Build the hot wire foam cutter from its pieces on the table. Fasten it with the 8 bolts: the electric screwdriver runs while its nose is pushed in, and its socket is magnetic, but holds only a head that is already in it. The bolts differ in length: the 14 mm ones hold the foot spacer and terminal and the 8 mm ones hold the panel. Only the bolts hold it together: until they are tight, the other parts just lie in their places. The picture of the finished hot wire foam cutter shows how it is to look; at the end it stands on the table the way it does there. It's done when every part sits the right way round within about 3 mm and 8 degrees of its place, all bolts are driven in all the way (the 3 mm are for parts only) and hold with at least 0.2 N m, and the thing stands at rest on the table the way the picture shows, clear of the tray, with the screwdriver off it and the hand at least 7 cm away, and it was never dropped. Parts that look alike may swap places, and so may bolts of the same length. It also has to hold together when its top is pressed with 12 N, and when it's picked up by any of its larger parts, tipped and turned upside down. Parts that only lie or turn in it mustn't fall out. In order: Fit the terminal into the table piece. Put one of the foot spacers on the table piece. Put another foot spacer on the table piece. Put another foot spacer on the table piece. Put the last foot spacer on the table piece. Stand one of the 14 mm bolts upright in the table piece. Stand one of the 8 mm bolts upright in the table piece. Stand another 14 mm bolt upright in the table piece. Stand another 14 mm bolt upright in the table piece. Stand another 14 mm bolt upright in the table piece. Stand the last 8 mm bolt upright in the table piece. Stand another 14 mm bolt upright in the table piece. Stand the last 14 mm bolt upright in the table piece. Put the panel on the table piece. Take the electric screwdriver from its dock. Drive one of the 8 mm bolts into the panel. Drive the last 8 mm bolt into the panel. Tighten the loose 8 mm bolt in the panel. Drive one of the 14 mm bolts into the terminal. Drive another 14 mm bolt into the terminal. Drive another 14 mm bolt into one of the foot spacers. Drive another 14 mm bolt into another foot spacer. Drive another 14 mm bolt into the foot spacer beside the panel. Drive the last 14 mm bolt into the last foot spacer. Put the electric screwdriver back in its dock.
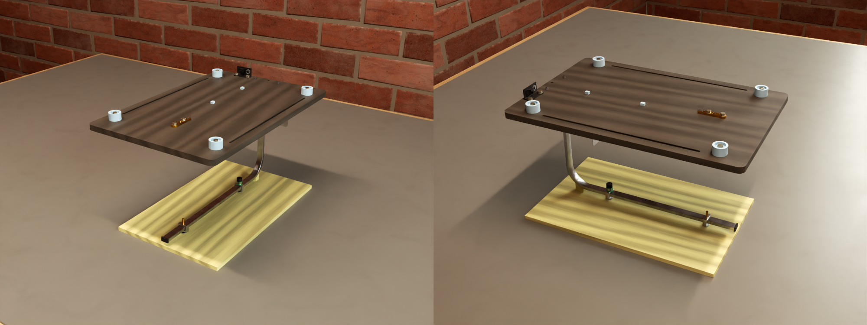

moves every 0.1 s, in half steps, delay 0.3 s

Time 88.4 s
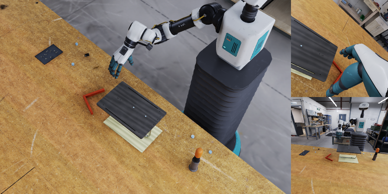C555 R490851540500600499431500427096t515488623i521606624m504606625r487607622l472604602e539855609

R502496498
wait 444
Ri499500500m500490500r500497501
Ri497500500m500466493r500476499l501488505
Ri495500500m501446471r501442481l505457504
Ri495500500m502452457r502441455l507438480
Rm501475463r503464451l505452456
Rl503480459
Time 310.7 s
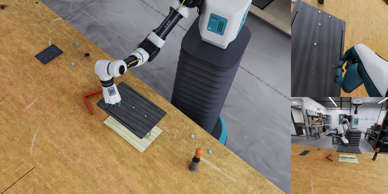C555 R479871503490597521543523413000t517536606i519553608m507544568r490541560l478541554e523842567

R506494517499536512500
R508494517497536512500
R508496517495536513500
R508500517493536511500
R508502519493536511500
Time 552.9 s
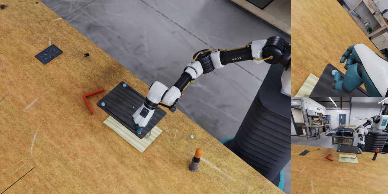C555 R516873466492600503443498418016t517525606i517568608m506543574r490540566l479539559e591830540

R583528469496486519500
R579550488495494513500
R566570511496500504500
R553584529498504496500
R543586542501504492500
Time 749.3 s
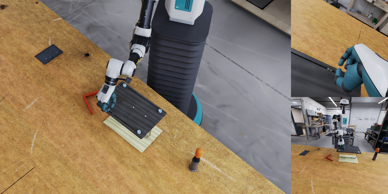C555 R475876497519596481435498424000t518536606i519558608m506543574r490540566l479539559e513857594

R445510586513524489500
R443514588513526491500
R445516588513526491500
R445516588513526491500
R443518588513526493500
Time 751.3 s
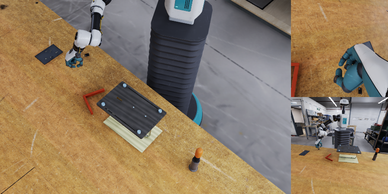C555 R422893578526596494404527505000t518536606i518558608m506543574r490540566l479539560e456826657

R447526586509526509500
R447528584507524509500
R446528582507524511500
R447528584505524514500
R444528582505524514500
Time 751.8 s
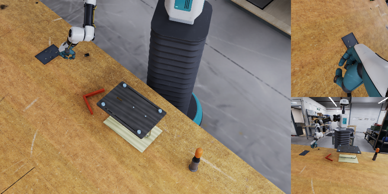C555 R407900600519598496407520530000t518536606i518558608m506543574r490540566l479539560e448807660

R445528584505524514500
R449530584506524515500
R454530577506520515500
R461530566503518514500
R473528549503514512500
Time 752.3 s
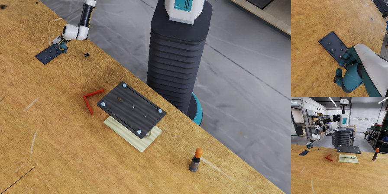C555 R392909621509600498414509549000t518536606i518558608m506543574r490540566l479539560e453815665

R483526534
R494522517500504504500
R499516506
R502510500
R502502498502500502500
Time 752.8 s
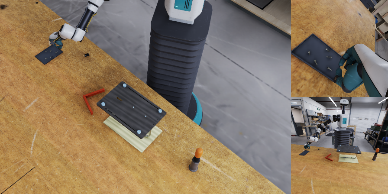C555 R383917636499600500421499561000t518536606i518558608m506543574r490540566l479539560e460828665

hold
hold
hold
hold
hold
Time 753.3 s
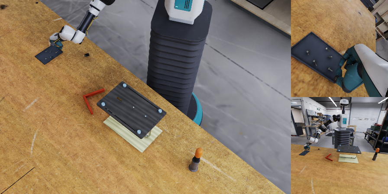C555 R382920637498600501421498562000t518536606i518558608m506543574r490540566l479539560e462833663

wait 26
R502500498
R500510496
R499520492500502500500
R499524490
R499520490500502500500
R500516496
R502512498
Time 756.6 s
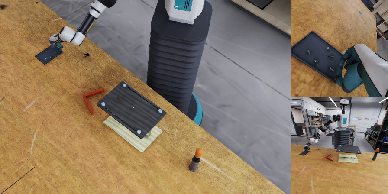C555 R381923637498600501422498562000t518536606i518558608m506543574r490540566l479539560e464836660

R504506500
R504502500
hold
hold
hold
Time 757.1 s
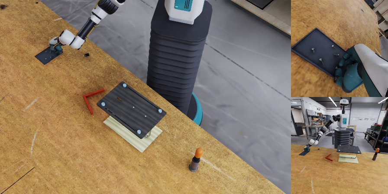C555 R381928636498600500422498563000t518536606i518558608m506543574r490540566l479539560e466841654

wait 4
R502498498
hold
R504498498
R504496500
hold
hold
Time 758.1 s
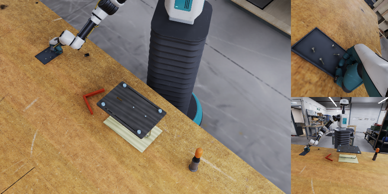C555 R381928636498600501422498563000t518536606i518558608m506543574r490540566l479539560e466842653

hold
Rt500499500
hold
Rt500504500i501495500
hold
Ri501495500
Rt500503500i500496500
Rt500498500i499500500
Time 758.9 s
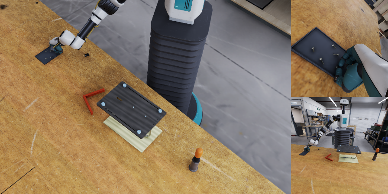C555 R381928636498600500422498563000t518538606i519556608m506543574r490540566l479539560e466842653

Rt500501499i500498499m500500499r500500499l500500499
Rm500500497r500500497l501500497
Rt500502499
Rm500500497r500500497l501500497
Rm500500497r500501498l500501498
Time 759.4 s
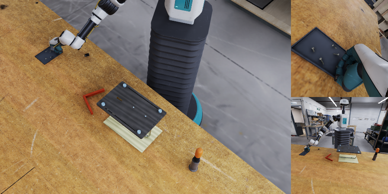C555 R381928636498600501422498563000t518539606i519553608m506543574r490540566l478539559e466842653

Rr500501498
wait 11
Ri500498499
hold
hold
hold
hold
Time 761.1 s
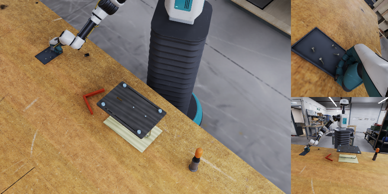C555 R381928636498600500422498563000t518539606i519553608m507543569r490541561l479540555e466842653

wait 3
R504490498
R505472491500498500500
R512454481498494498500
R528442459497488492500m500501499
R546440441497484488500
R557444426497480486500
R558450421496478484500
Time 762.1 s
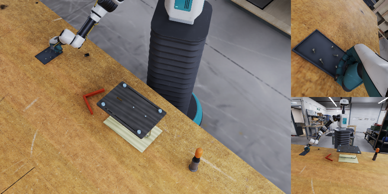C555 R382924634498600500421499562000t518540606i519553608m507543569r490541561l479540555e464838658

R556452418496476484500
R555452416497474486500
R555456414495474486500
R557458412495474486500
R557460412493476489500
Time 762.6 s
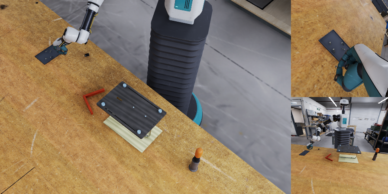C555 R395911617509600498412509547000t518540606i519553608m507544568r490541561l479540555e457824664

R557462414493476491500
R555462416493474491500
R555462414493474493500
R557462414493474493500
R557464414493474495500
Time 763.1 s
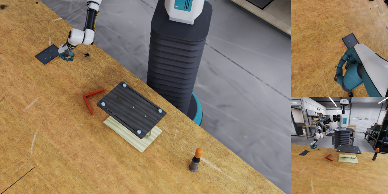C555 R409902595519598496406520526000t518540606i519553608m507544568r490541561l479540555e454821661

R555466412491472495500
R555468410492474497500
R555468410492474497500
R555470412490474499500
R555470414490472499500
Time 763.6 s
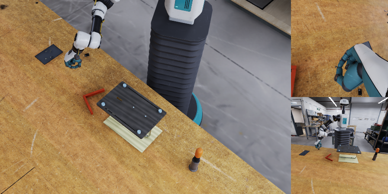C555 R422893574526597495403526503000t518540606i519553608m507544568r490541561l479540555e460835653

R557470415490472499500
R559470413490472501500
R561474415488474503500
R561474415488474503500
R561474413488472503500
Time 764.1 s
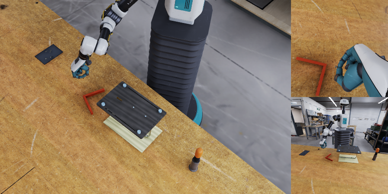C555 R436886551528596494406526478000t518540606i519552608m507544568r490541561l479540555e473851635

R561476413486472505500
R563478415486472505500
R563480415487472507500
R565480415485472510500
R567484412485472510500
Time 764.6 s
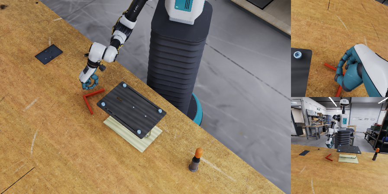C555 R451880529527596491414520453000t518540606i519552608m507544568r490541561l479540555e489858615

R566490417485474510500
R559502429485476510500
R548512445487480509500
R534518462491486507500
R524518475492492505500
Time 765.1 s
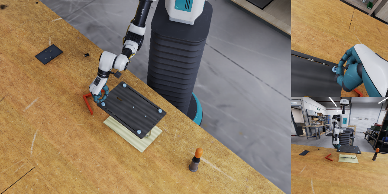C555 R466876507523596486427507432000t518540606i519552608m507544568r490541561l479540555e505858598

R515518488494496505500
R510516495496498502500
hold
hold
hold
